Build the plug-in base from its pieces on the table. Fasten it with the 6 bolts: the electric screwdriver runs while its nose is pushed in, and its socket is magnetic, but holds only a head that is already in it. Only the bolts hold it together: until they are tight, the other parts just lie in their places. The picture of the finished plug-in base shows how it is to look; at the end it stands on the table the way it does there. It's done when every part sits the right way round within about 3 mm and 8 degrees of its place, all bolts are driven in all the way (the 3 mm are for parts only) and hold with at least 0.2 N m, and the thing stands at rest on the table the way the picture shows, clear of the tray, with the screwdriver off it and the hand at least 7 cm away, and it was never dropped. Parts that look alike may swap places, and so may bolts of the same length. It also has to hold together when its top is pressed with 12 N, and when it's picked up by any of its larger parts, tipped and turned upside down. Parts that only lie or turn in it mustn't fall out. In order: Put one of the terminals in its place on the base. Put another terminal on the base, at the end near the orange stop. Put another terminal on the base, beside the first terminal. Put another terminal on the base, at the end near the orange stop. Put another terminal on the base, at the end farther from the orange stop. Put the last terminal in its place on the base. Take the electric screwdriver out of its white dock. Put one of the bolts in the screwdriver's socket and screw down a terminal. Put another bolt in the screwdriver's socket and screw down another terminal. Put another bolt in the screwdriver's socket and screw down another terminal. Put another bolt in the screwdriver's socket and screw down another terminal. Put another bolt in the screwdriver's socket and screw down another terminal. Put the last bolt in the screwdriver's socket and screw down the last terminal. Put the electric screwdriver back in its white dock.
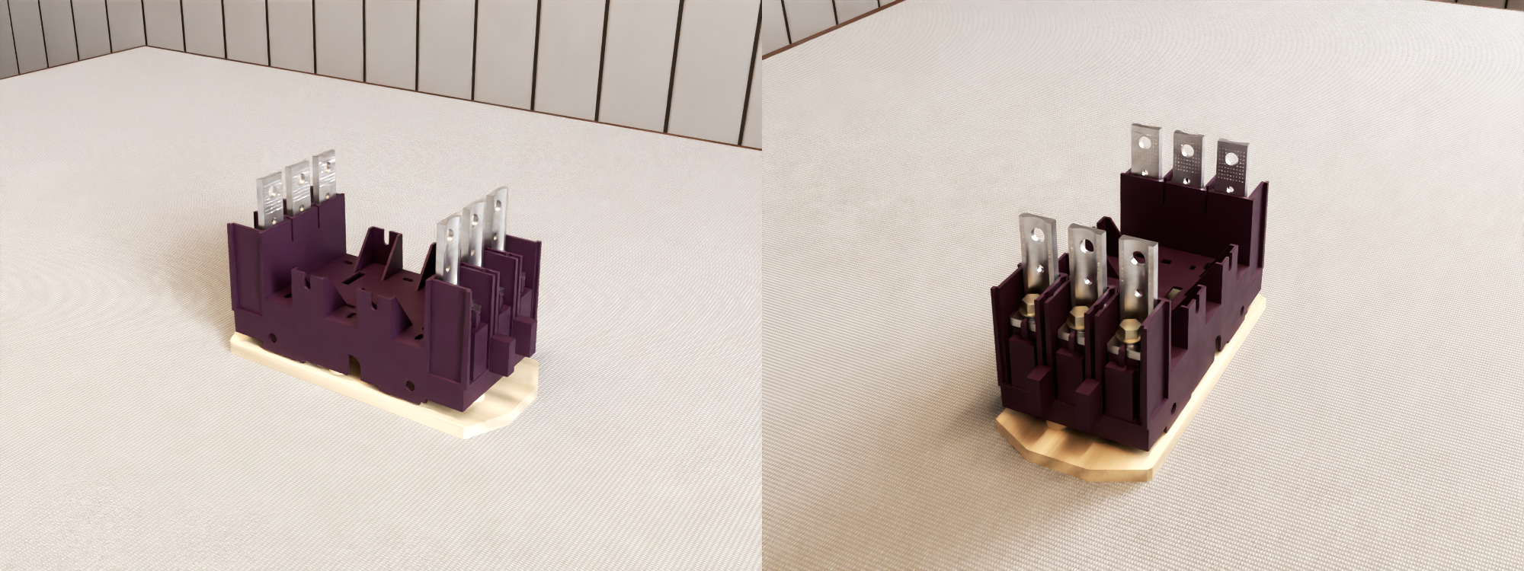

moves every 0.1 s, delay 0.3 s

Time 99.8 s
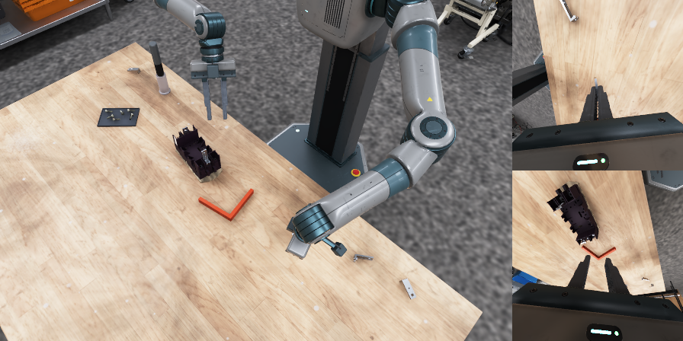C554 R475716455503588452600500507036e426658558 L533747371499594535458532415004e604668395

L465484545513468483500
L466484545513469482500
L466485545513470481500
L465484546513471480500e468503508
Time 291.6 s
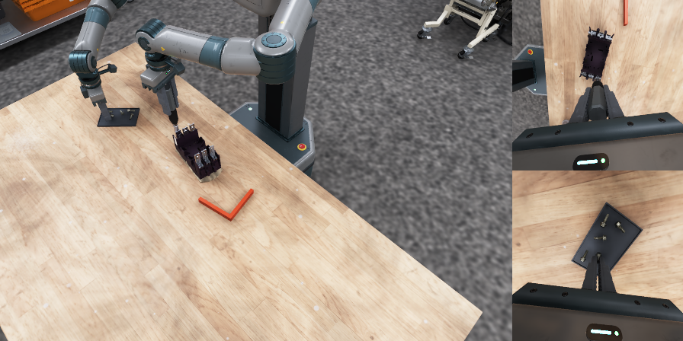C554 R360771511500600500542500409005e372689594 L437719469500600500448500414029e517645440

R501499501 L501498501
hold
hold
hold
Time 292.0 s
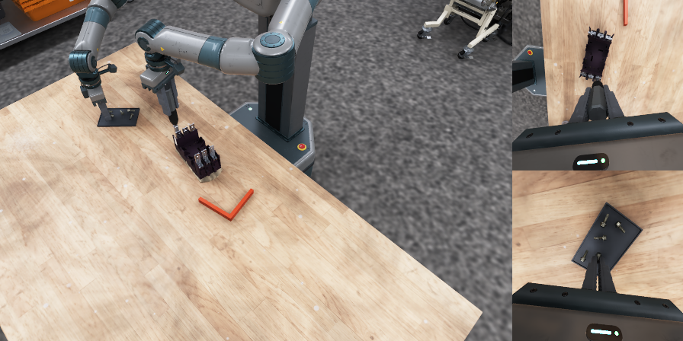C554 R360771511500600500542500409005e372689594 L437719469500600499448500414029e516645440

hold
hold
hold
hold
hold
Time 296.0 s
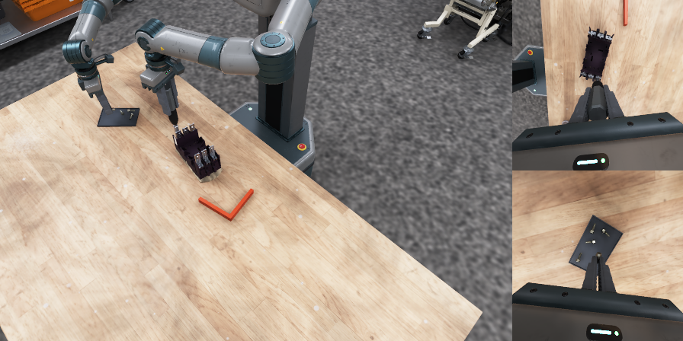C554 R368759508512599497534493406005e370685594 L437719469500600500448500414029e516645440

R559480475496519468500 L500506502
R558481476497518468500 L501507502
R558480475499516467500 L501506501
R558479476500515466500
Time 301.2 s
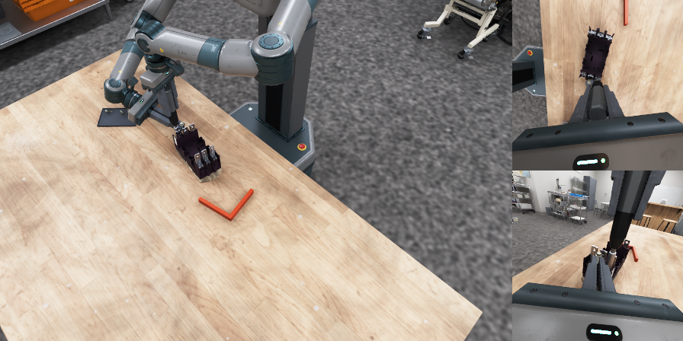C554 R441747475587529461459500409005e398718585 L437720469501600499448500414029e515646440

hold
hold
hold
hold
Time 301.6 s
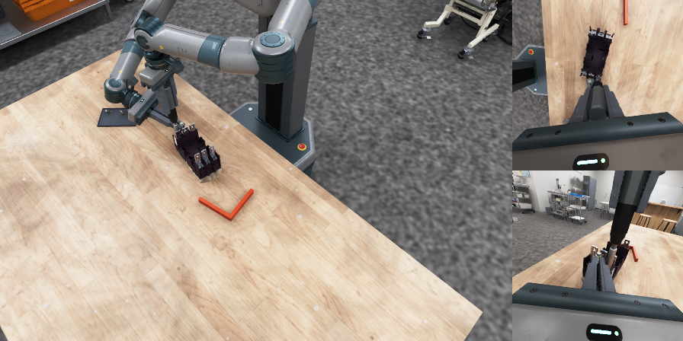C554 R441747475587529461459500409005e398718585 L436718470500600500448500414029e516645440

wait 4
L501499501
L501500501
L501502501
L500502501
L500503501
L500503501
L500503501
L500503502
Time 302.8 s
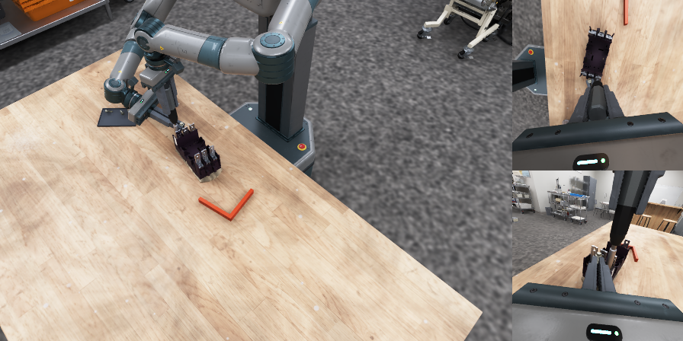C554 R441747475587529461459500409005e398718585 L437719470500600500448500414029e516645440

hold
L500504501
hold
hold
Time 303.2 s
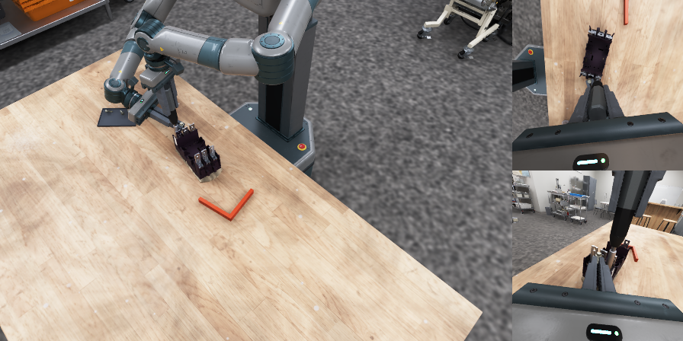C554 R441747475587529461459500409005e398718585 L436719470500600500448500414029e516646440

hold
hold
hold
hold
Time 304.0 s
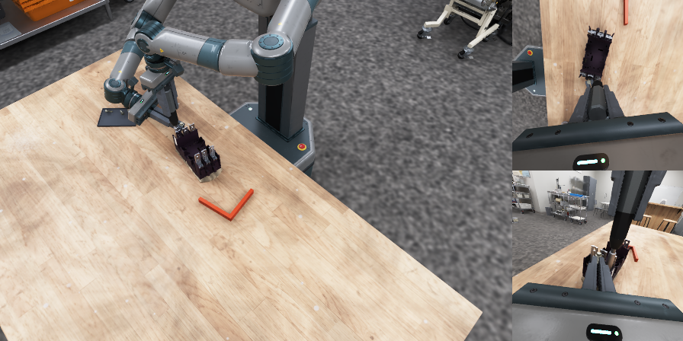C554 R441747475587529461459500409005e398718585 L436721469501600499448500414029e515646441

hold
L499498504
L499496504
L499494504
L499492503
L499489503
L499489504
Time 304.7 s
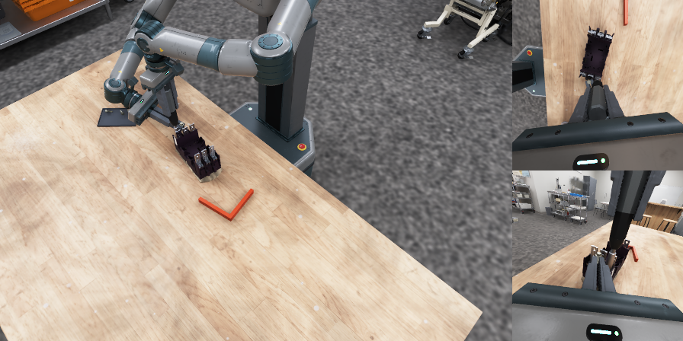C554 R441747475587529461459500409005e398718585 L436721470501600499448499414029e515646441

L500491504
L501495501
hold
hold
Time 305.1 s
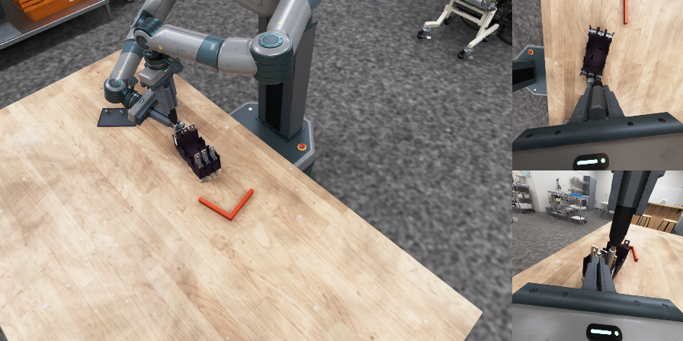C554 R441747475587529461459500409005e398718585 L436718470500600500448500414029e515645441

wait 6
L501499501
L501501501
L501502501
L501503501
L500503501
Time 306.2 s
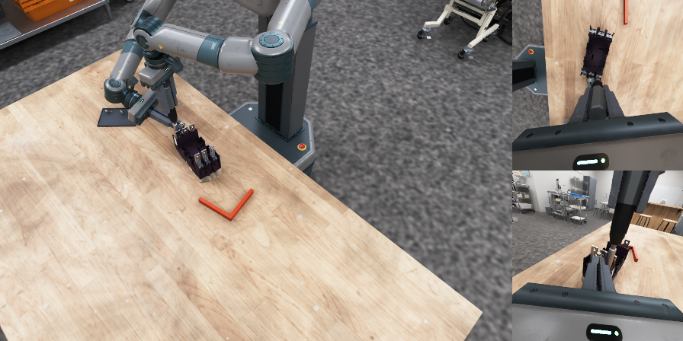C554 R441747475587529461459500409005e398718585 L436718470500600500448500414029e515645441

L500503501
L500503501
L500503501
L500504501
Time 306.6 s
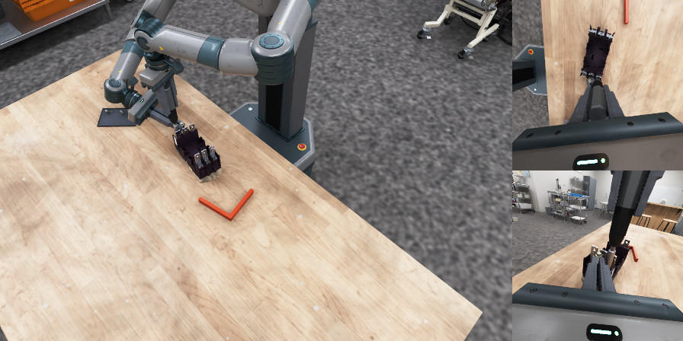C554 R441747475587529461459500409005e398718585 L436719470500600500448500414029e515646440

hold
hold
hold
hold
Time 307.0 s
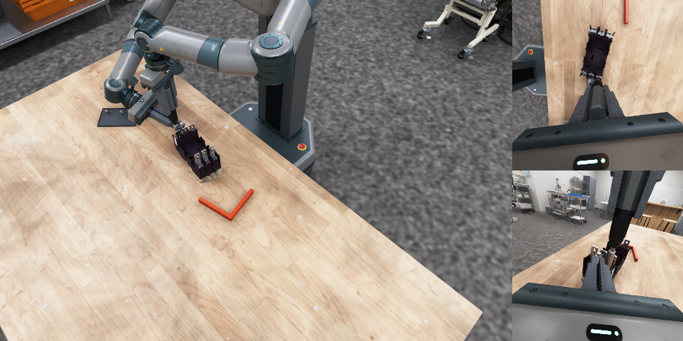C554 R441747475587529461459500409005e398718585 L436720470500600500448500414029e515646441

hold
hold
hold
hold
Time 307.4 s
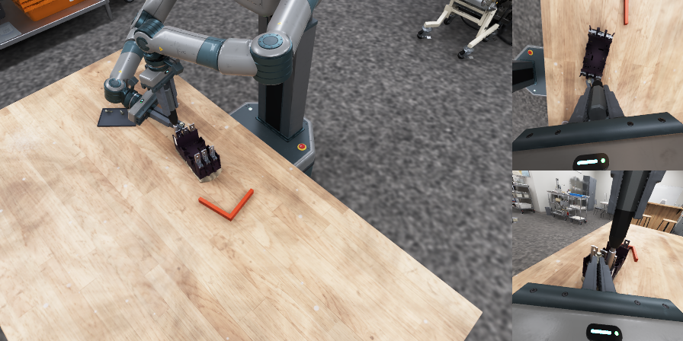C554 R441747475587529461459500409005e398718585 L436720470501600499449500414029e515646441

hold
hold
hold
L500502503
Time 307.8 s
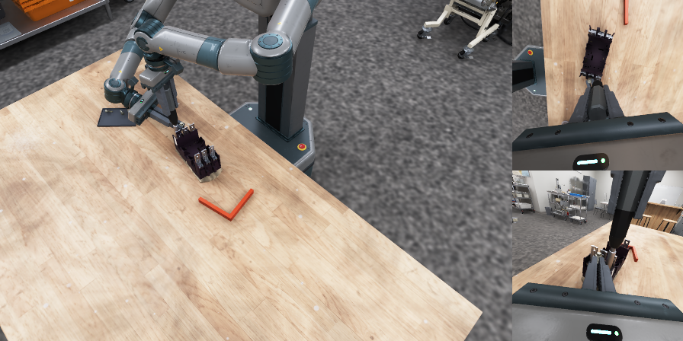C554 R441747475587529461459500409005e398718585 L436720470501600499449500414029e515646441

L500501504
L500499504
L500496503
L500494502
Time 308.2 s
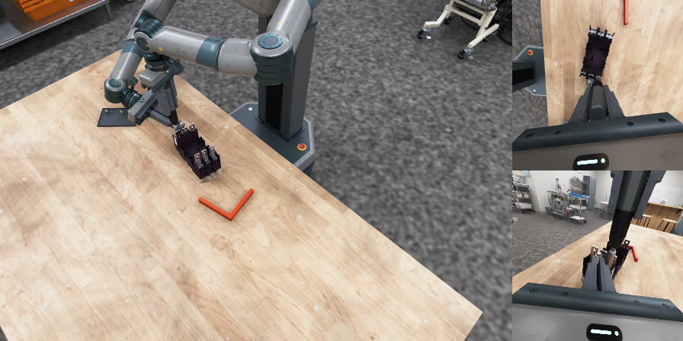C554 R441747475587529461459500409005e398718585 L436720470501600499449500414029e515646441

L500494502
L500493501
L500493502
R500501501
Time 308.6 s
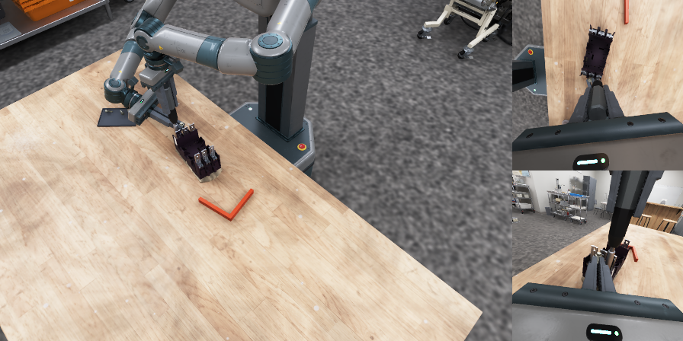C554 R441747475587529461459500409005e398718585 L436719471500600500448500414029e515646441

hold
hold
hold
hold
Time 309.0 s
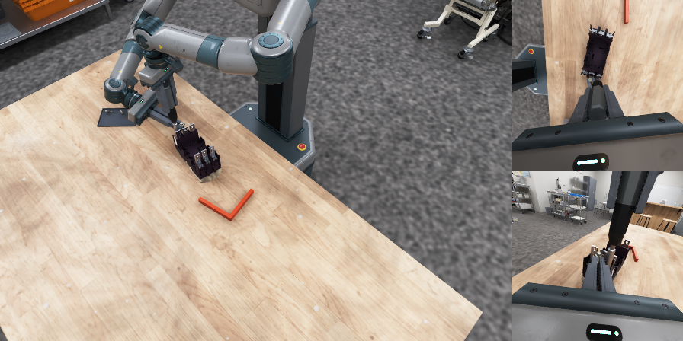C554 R441747475587529461459500409005e398718585 L436718471500600500448500414029e515645441

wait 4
L501499501
L501501501
L501502501
L501503501e499500500
L501503501
L501503501
L501502501
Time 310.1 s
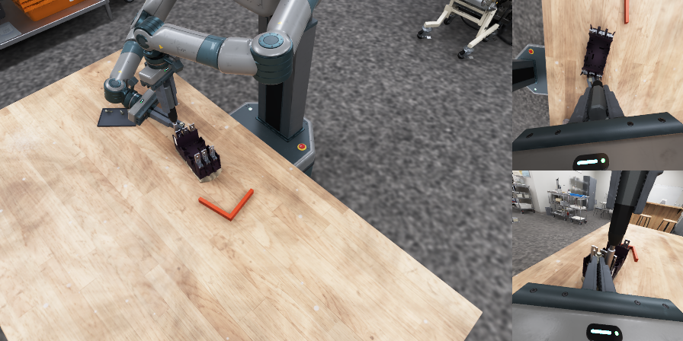C554 R441747475587529461459500409005e398718585 L436718471500600500448500414029e515646441

L501503501
hold
L500504501
hold
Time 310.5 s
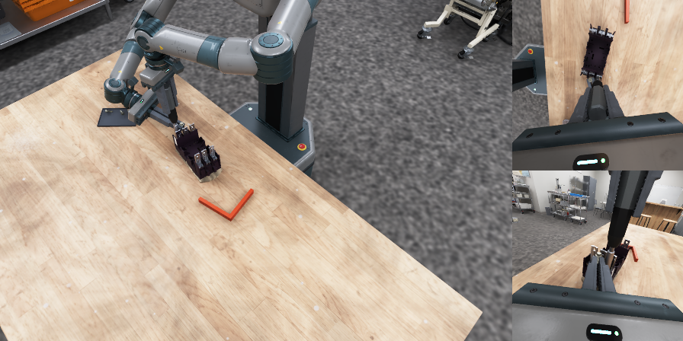C554 R441747475587529461459500409005e398718585 L436719471500600500448500414029e515645441

hold
hold
hold
hold
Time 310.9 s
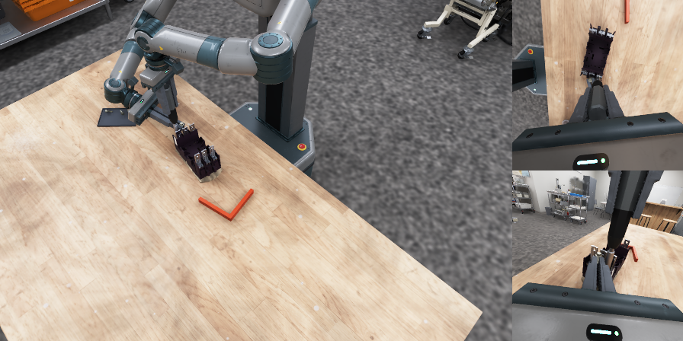C554 R441747475587529461459500409005e398718585 L436720471500600500449500414029e515646441

hold
hold
hold
hold
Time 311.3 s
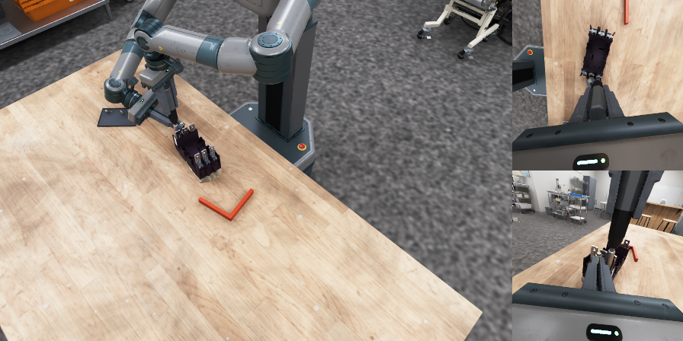C554 R441747475587529461459500409005e398718585 L436720471501600499449500414029e514646441

hold
L500501503
L499500504
L499498504
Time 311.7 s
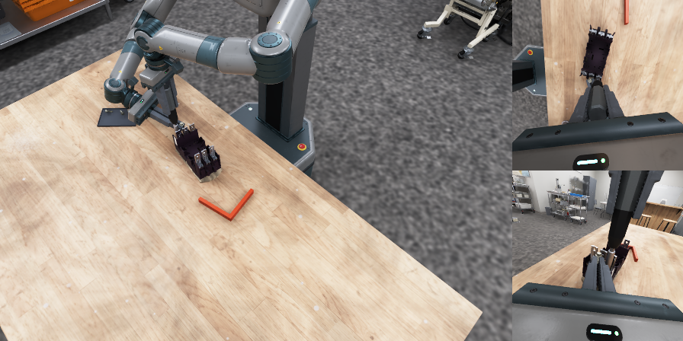C554 R441747475587529461459500409005e398718585 L436720471501600499449499414029e514646441

L499496504
L500494502
L500492501
hold
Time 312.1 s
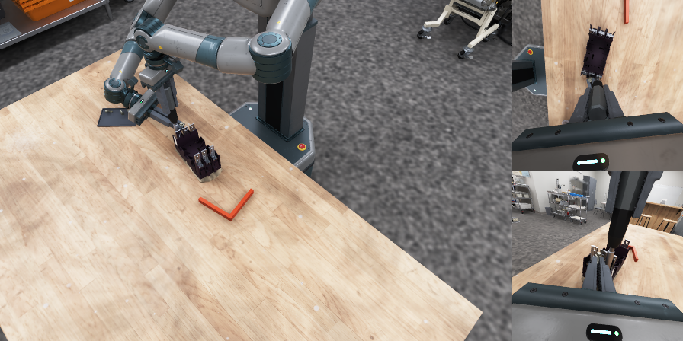C554 R441747475587529461459500409005e398718585 L436719471501600499449500414029e514645441

L500493501
hold
hold
hold
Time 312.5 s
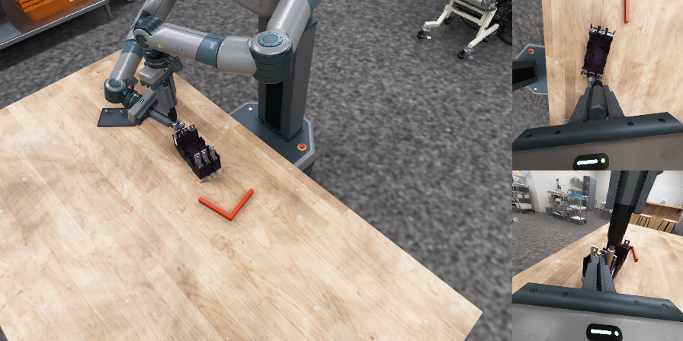C554 R441747475587529461459500409005e398718585 L436718471500600500448500414029e515645441

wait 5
L501499501
L501501501
L502502501
L501503501
L501503501
L501503501
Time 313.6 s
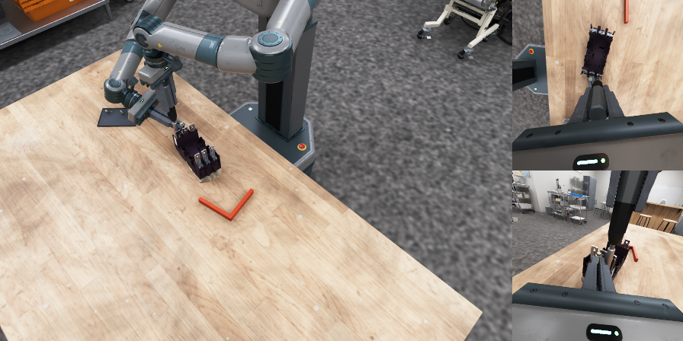C554 R441747475587529461459500409005e398718585 L436718471500600500448500414029e515645441

L501503502
L501503501
L501503501
L501504501
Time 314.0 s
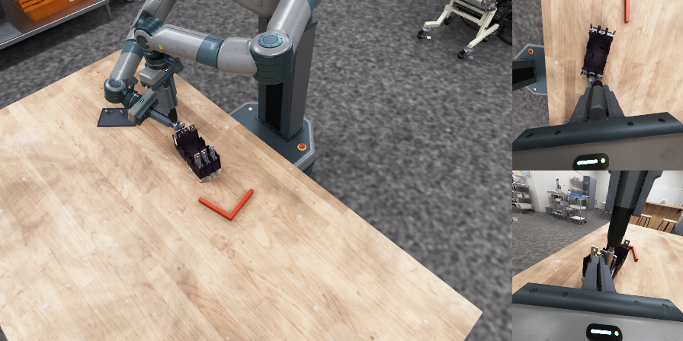C554 R441747475587529461459500409005e398718585 L436719471500600500448500414029e515646441

hold
hold
hold
hold
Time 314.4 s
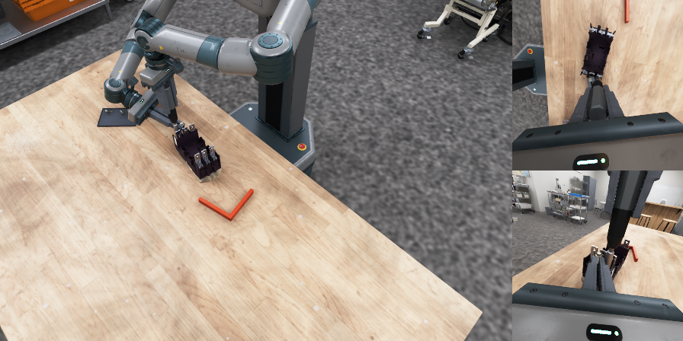C554 R441747475587529461459500409005e398718585 L436720471500600500448500414029e515646441

hold
hold
hold
hold
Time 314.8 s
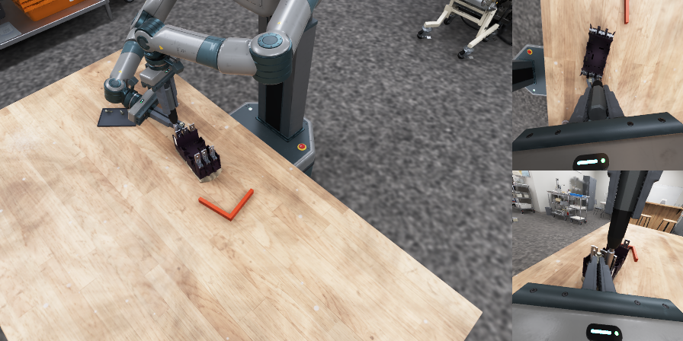C554 R441747475587529461459500409005e398718585 L436720471500600499449499414029e514646441

hold
hold
hold
hold
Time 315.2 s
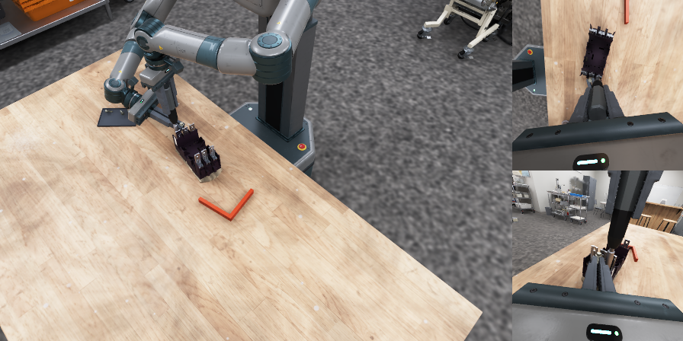C554 R441747475587529461459500409005e398718585 L436720471500600499449499414029e514646441

hold
hold
hold
hold
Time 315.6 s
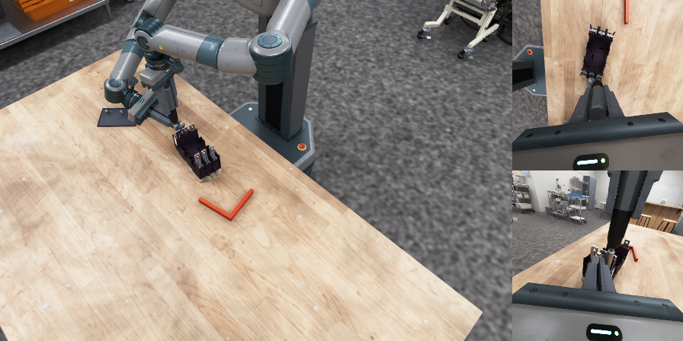C554 R441747475587529461459500409005e398718585 L436720471501600499449499414029e514646441

hold
hold
hold
hold
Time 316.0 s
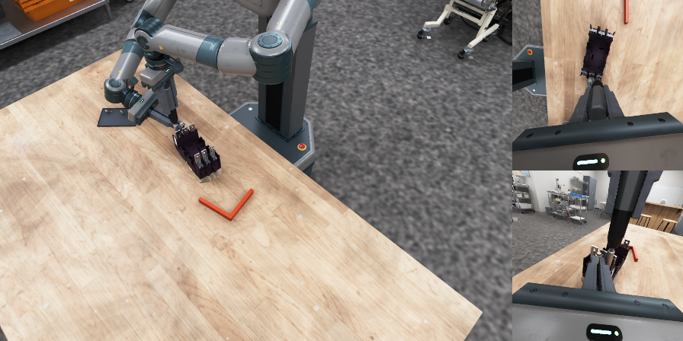C554 R441747475587529461459500409005e398718585 L436720471501600499449499414029e514646441

hold
hold
hold
hold
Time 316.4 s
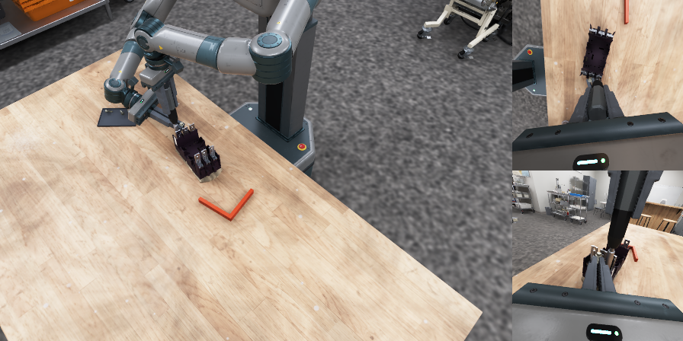C554 R441747475587529461459500409005e398718585 L436720471501600499449499414029e514646441

hold
hold
hold
hold
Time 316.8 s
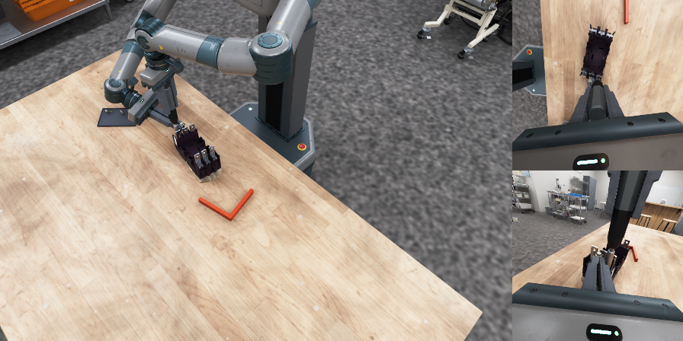C554 R441747475587529461459500409005e398718585 L436720471500600499449499414029e514646441

hold
hold
hold
hold
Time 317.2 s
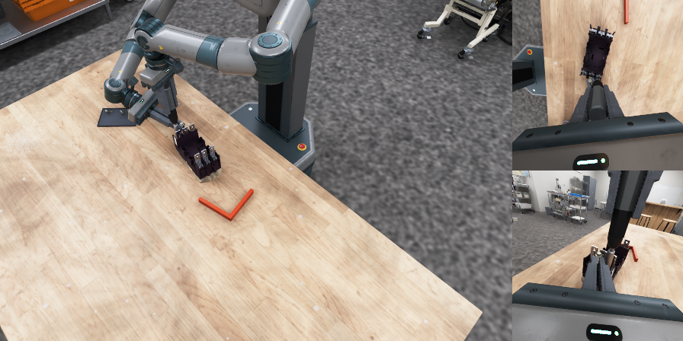C554 R441747475587529461459500409005e398718585 L436720471500600499449499414029e514646441

hold
hold
hold
hold
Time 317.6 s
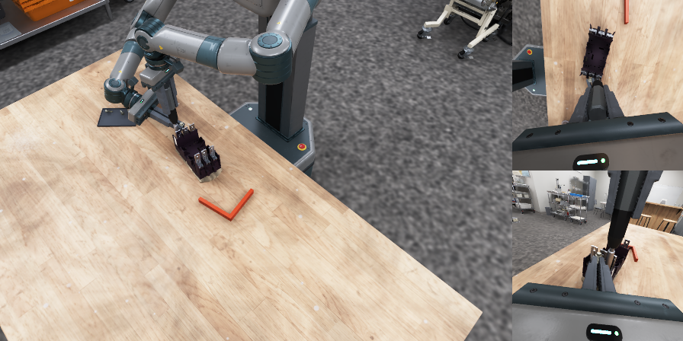C554 R441747475587529461459500409005e398718585 L436720471500600499449499414029e514646441

hold
hold
hold
hold
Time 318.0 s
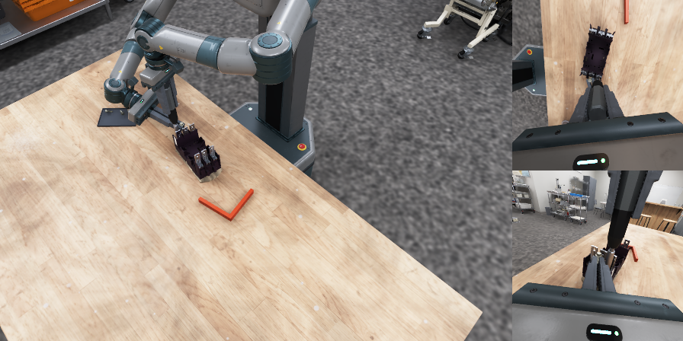C554 R441747475587529461459500409005e398718585 L436720471500600499449499414029e514646441

hold
hold
hold
hold
